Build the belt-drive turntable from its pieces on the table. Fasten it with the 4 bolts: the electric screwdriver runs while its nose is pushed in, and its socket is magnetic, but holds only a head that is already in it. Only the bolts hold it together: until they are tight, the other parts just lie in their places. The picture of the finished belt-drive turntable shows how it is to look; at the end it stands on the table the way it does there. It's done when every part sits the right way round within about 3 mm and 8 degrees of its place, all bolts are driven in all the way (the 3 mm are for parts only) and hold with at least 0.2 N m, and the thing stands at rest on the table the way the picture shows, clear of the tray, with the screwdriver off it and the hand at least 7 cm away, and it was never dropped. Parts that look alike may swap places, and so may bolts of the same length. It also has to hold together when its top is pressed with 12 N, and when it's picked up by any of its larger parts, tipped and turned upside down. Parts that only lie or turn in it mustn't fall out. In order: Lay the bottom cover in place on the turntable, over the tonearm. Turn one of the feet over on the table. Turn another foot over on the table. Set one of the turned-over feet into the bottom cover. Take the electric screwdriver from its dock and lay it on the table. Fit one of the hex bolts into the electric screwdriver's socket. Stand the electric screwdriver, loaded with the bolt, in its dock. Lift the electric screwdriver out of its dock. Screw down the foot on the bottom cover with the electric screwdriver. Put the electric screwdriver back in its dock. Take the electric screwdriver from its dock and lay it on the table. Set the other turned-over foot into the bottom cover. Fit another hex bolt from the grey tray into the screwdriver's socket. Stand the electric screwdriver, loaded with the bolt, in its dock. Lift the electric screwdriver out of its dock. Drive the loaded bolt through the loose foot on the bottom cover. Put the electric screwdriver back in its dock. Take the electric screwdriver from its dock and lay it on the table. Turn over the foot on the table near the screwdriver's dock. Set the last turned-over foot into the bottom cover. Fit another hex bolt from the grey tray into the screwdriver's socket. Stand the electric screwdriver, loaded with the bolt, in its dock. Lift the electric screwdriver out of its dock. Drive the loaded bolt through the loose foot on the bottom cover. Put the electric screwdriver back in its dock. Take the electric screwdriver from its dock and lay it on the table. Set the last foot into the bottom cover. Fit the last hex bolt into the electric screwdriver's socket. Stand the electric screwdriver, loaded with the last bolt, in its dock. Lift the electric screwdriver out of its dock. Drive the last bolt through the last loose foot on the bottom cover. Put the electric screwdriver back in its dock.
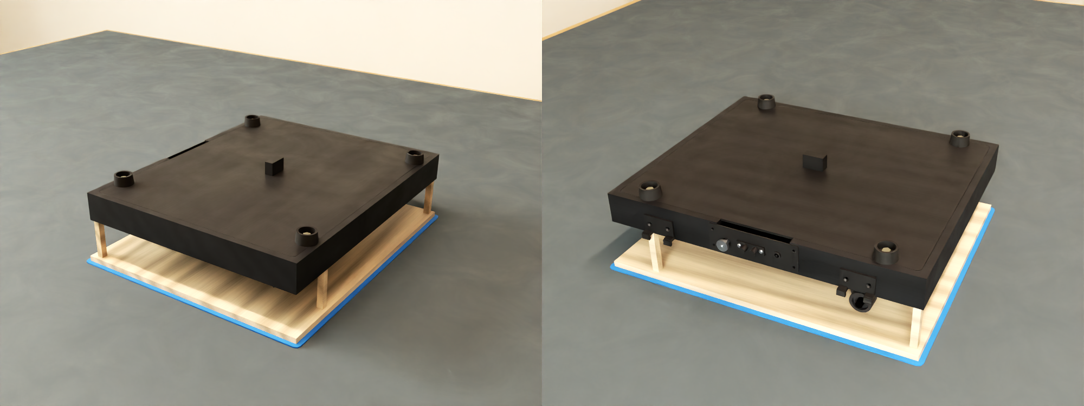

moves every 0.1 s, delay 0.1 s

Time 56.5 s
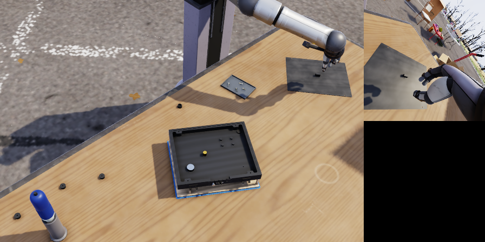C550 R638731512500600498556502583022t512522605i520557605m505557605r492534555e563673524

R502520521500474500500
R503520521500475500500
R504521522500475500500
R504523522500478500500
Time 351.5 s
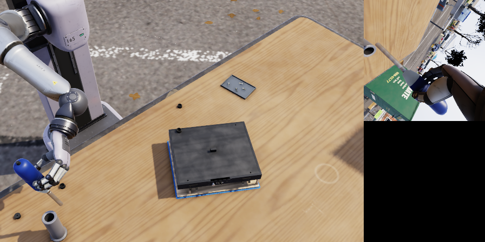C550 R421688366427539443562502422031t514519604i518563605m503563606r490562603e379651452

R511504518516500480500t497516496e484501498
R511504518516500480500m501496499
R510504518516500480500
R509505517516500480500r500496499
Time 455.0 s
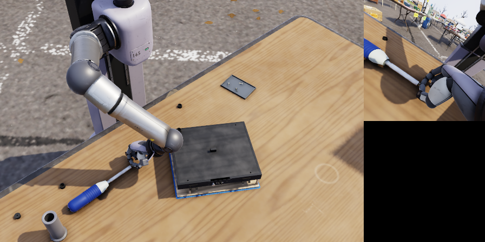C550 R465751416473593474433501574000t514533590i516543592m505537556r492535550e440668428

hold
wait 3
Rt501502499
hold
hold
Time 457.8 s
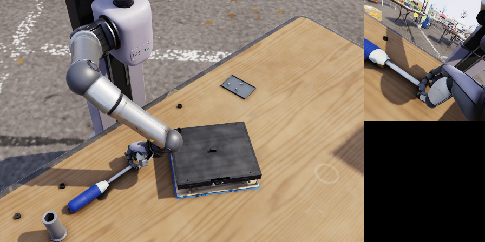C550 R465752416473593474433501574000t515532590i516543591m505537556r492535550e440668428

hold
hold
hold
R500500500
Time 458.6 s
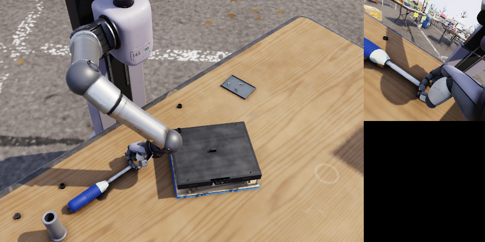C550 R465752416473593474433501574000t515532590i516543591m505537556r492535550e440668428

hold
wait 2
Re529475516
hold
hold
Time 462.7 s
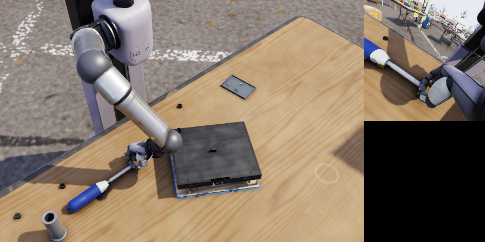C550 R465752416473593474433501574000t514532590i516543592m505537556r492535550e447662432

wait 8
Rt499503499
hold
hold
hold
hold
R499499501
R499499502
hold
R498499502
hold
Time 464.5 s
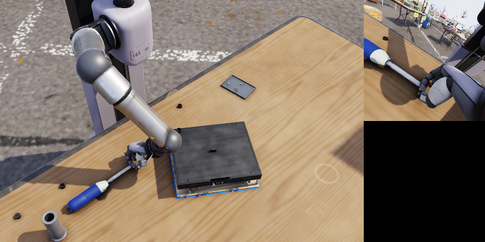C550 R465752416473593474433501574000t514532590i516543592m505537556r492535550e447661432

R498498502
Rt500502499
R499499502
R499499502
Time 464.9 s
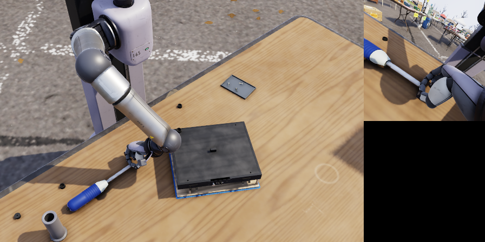C550 R464752416473593474433501574000t514532590i516543592m505537556r492535550e447661432

R499500502
Ri501497498
R499500502
hold
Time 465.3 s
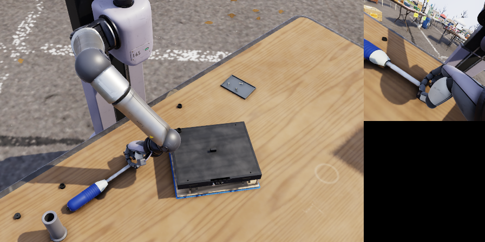C550 R464752417473593474433501574000t514532590i516543592m505537556r492535550e446661432

R499499501
hold
hold
hold
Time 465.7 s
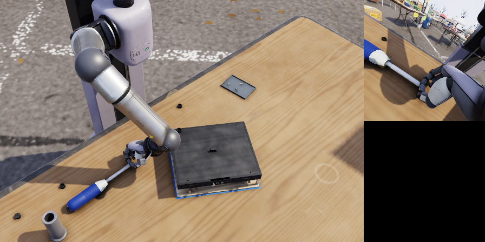C550 R464752417473593474433501574000t514532590i517543591m505537556r492535550e446661432

hold
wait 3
Rt501503499e513492508
hold
hold
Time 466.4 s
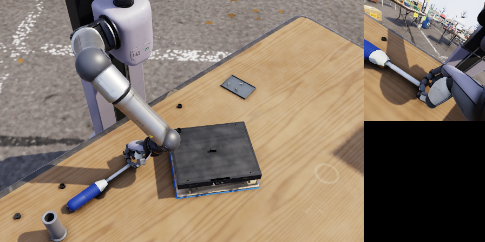C550 R464752417473593474433501574000t515532590i517543591m505537556r492535550e448659434

hold
hold
hold
hold
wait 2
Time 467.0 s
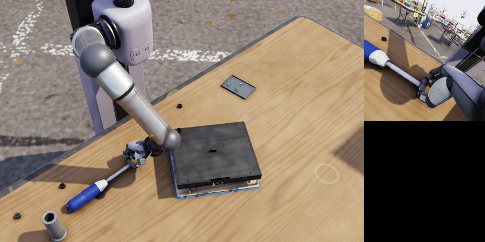C550 R464752417473593474433501574000t515532590i517543591m505537556r492535550e449659434

hold
hold
Ri500498498
hold
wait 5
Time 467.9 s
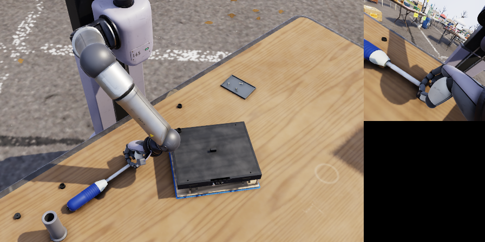C550 R464752417473593474433501574000t515533590i516544591m505537556r492535550e450659434

hold
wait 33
R499500502
hold
Ri500497499
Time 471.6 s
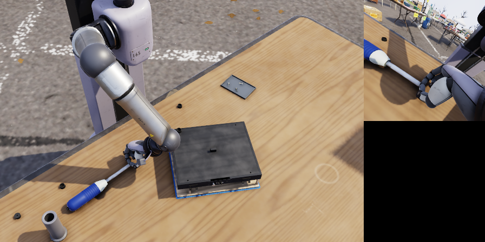C550 R464752417473593474433501574000t515533590i516544591m505537556r492535550e449659434

R499499502
R499499502
R499499502
R499499502
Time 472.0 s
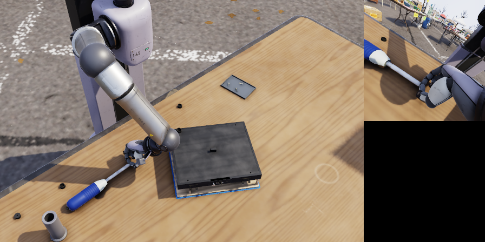C550 R463752417473593474433501574000t515533590i516543592m505537556r492535550e449658434

R499500502
R499500502
R499500502
R498499502
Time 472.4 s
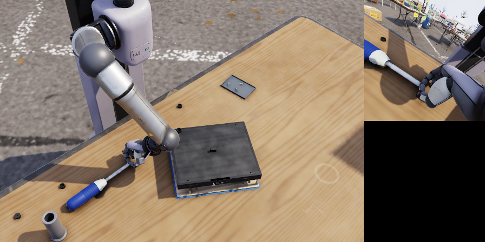C550 R463752418473593474433501574000t515533590i516543592m505537556r492535550e449658434

hold
R499499502
hold
hold
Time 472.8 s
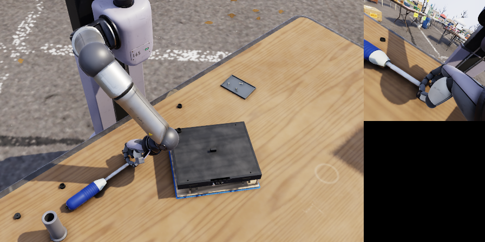C550 R462752418473593474433501574000t515533590i516543592m505537556r492535550e449658434

hold
hold
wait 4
Re508496505
hold
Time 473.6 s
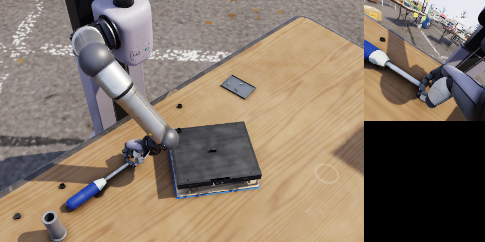C550 R462752418473593474433501574000t515533590i516543592m505537556r492535550e449658435

hold
hold
hold
hold
hold
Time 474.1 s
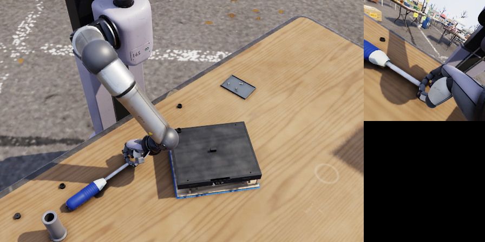C550 R462752418473593474433501574000t515533590i516543592m505537556r492535550e451657436

hold
hold
hold
hold
hold
hold
hold
hold
hold
hold
hold
hold
hold
hold
hold
hold
Ri501497498
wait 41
R499500502
hold
hold
R499499502
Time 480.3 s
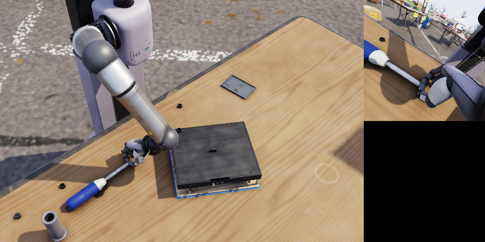C550 R462752418473593474433501574000t515533590i516543592m505537556r492535550e451657436

R499499502
R498499502
hold
R499500502
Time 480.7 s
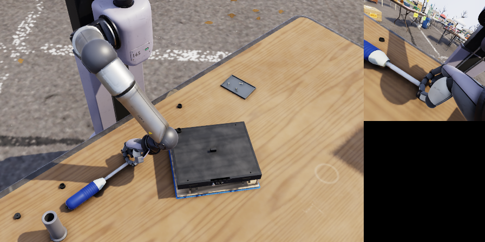C550 R462752419473593474433501574000t515533590i516543592m505537556r492535550e450656436

R499500502
hold
R499499502
hold
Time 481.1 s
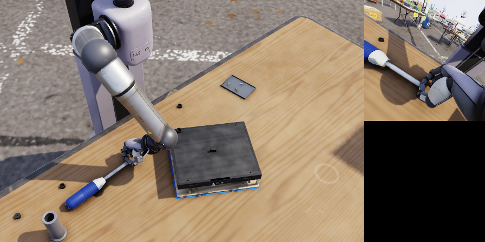C550 R462752419473593474433501574000t515533590i516543592m505537556r492535550e450656436

R499499501
hold
hold
hold
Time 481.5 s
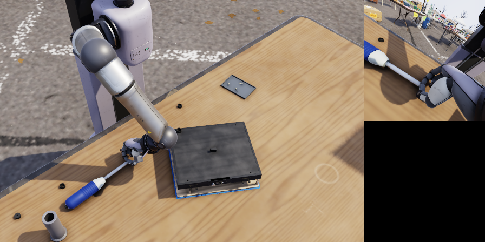C550 R461752419473593474433501574000t515533590i516543592m505537556r492535550e450656436

hold
hold
hold
hold
Re504498503
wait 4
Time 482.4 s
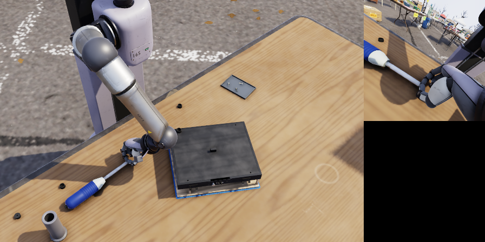C550 R461752419473593474433501574000t515533590i516543592m505537556r492535550e451656437

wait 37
R500500501
R499500502
hold
hold
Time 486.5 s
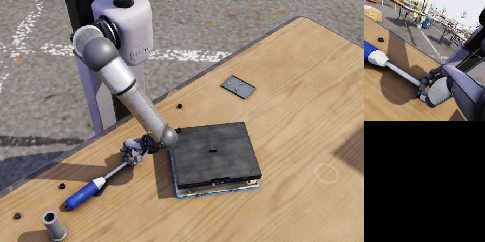C550 R461752419473593474433501574000t515533590i516543592m505537556r492535550e451656437

R499499502
R499499502
R499499502
R499499502
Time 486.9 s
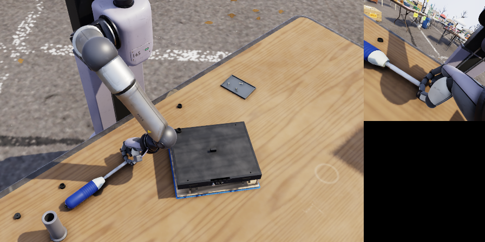C550 R461752420473593474433501574000t515533590i516543592m505537556r492535550e451655437

R499500502
R499500502
R499500502
R499499502
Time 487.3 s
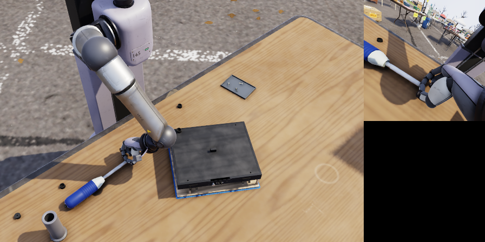C550 R461752420473593474433501574000t515533590i516543592m505537556r492535550e451655437

R499499502
R499499502
hold
hold
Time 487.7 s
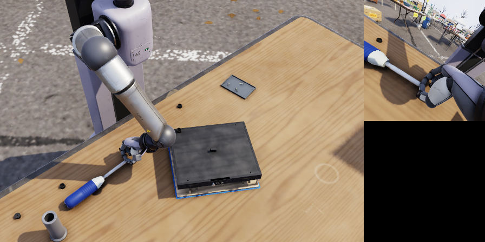C550 R460752420473593474433501574000t515533590i516543592m505537556r492535550e451655437

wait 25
Rt501503499
hold
hold
hold
hold
hold
hold
hold
hold
hold
hold
hold
hold
hold
hold
hold
hold
hold
hold
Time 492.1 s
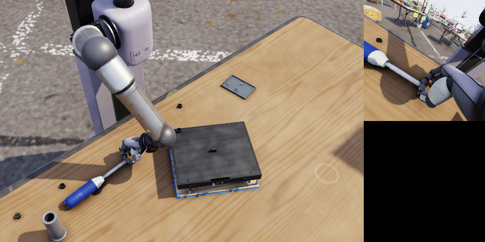C550 R460752420473593474433501574000t515533590i516543592m505537556r492535550e451655437

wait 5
R502500502
R503500503
R504499504
R505499505
R505499506
R505499506
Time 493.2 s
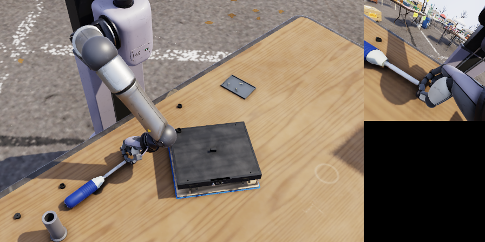C550 R461752421473593474433501574000t516533591i516543592m505537556r492535550e451655437

R504499506
hold
R502499503
Rt500503498
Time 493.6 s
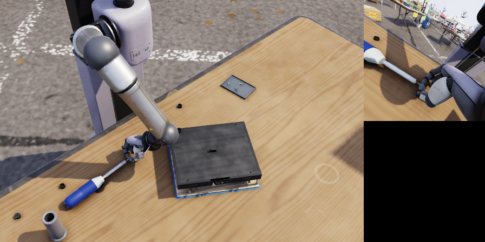C550 R462752423473593474433501574000t516534590i517542591m505537556r492535550e452655437

Rt499503499i500498499
hold
hold
hold
Ri500497499
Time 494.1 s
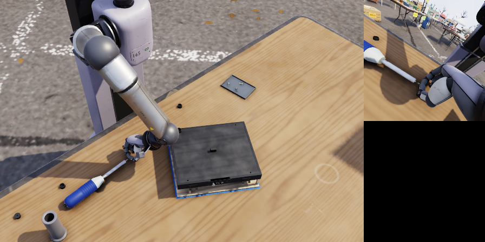C550 R463752423473593474433501574000t515534591i516542591m505537556r492535550e452655437

hold
hold
Rt500503498
hold
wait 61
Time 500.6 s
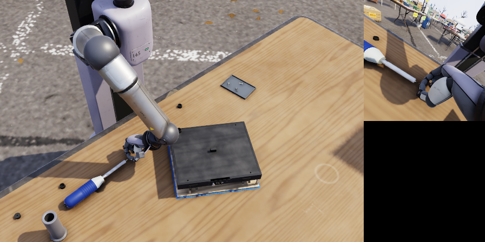C550 R463752423473593474433501574000t515534591i516542591m505537556r492535550e452655437

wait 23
R501494502t500501499i500500499
R501487502t499493501i499509501m500500502r500499503
R502474503t499486500i498517500m500500504r500499505
R502463503t499485500i498517500m500500503
R503454503m500500502r500500503
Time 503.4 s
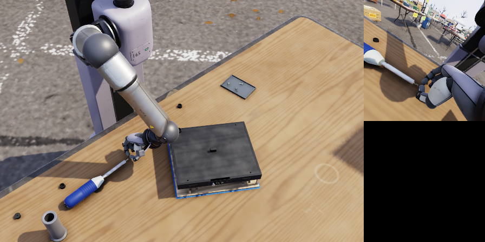C550 R463747423473593474433501574007t514525591i515554592m505536559r492534553e450651439

R503451503m500500503
R502456502
R501464502
R501476502
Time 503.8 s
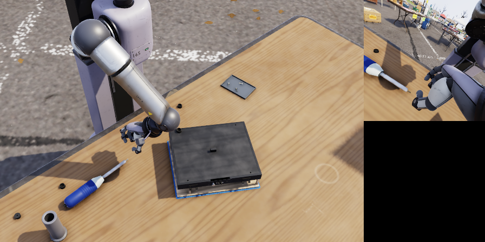C550 R464734423473593474433501574018t514518590i514561591m505536562r492534555e446644443

hold
hold
hold
hold
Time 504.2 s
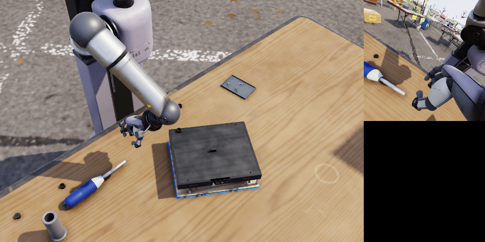C550 R464729424473593474433501574018t514518590i514561591m505536562r492534555e445643445

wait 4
R500499501
Ri500500501
Rt501497505i500505507m500500507r500499503
Rt500488512i500515513m499508524r500497516
Rt502477513i502523511m498531539r498516539
Rt501475507i504520505m499550533r498544543
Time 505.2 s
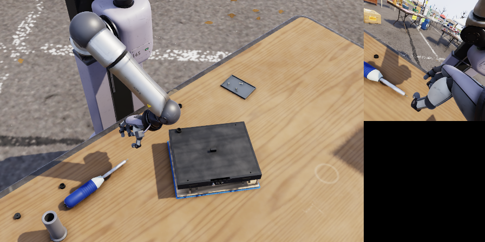C550 R464729424473593474433501574042t514506602i514577604m504544588r491532575e445643445

Rt498484501i503509501m499545517r498556528
Rt498493499i502504500m500523503
Rm500509499r500517498
Rm500503500r500507498
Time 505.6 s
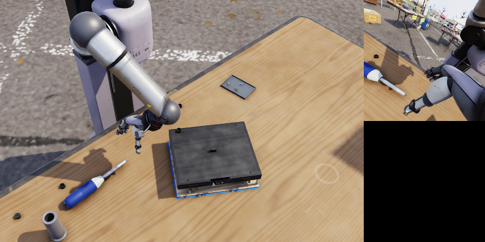C550 R464729424473593474433501574080t513490603i517588605m503587605r489587603e445643445

hold
Ri500502499m500501500
hold
hold
B495495500
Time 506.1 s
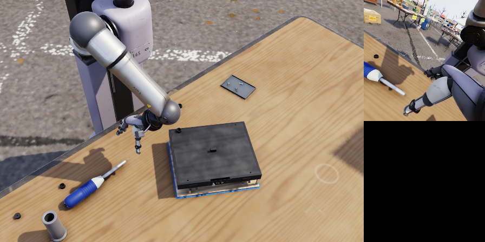C550 R464729424473593474433501574080t513490603i517586605m503589605r489590602e445643445

B486486500
B476474500
B468465500
B462458500
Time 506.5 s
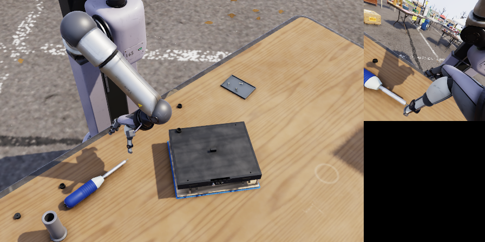C550 R452729424473593474433501574080t513490603i517586605m503590605r489590602e432642445

B457454501
B455453501
B457454500
B461457500
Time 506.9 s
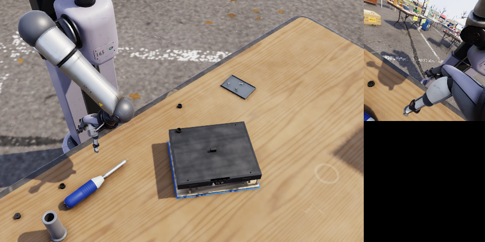C550 R425729425473593474433501574080t513490603i517586605m503590605r489590602e407643446

B466463500
B474472500
B483483500
hold
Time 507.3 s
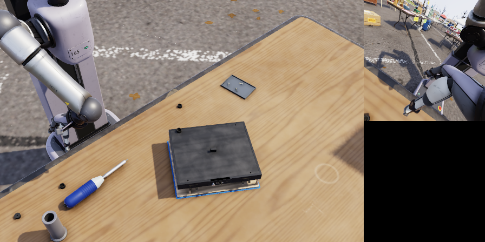C550 R408729426473593474433501574080t513490603i517586605m503590605r489590602e390642446

hold
hold
hold
hold
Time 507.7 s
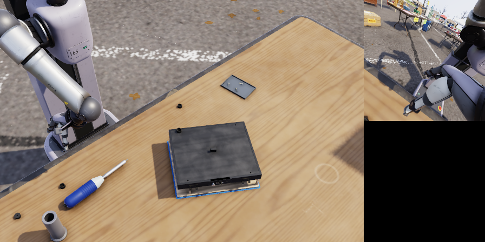C550 R409729425473593474433501574080t513490603i517586605m503590605r489590602e390642446

hold
hold
hold
hold
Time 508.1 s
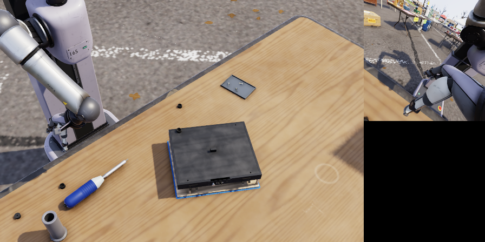C550 R409729425473593474433501574080t513490603i517586605m503590605r489590602e390643446

hold
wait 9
R501500500498501500500
R501500498495504499500e497501498
R502501496492507499500e494502497
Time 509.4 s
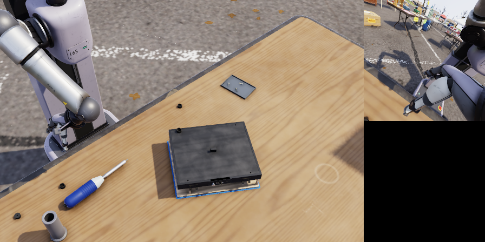C550 R409729425473592473434502575080t513490603i517586605m503590605r489590602e390642446

R502501494488511498500e490503494
R503502492485514497500e488504493
R504502490481518496500e485504492
R505503489478522494500e482505492
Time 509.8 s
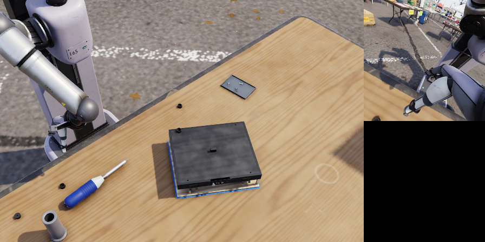C550 R410730422471589464444515582080t513490603i517586605m503590605r489590602e386644444

R506503487475527493500e479507491
R507503486474532491500e477508490
R508503485473536489500e474509490
R510502485473540487500e472511489
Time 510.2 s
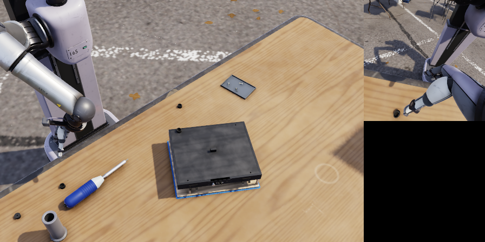C550 R411731418465580451472541587080t513490603i517586605m503590605r489590602e380646441

R511502485473544485500e471512490
R513501485474548483500e469514490
R515500485476552480500e469515491
R517499485479554478500e468516492
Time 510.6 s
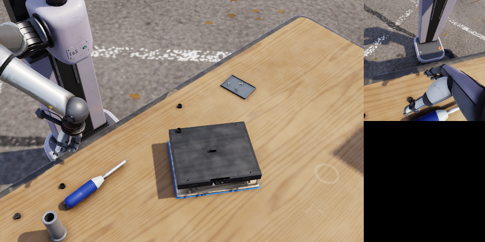C550 R415731412454573449521565573080t513490603i517586605m503590605r489590602e372650438

R518497484482556476500e467517493
R519495483485557474500e467519494
R520493483488558473500e467520495
R520491483492557472500e468520496
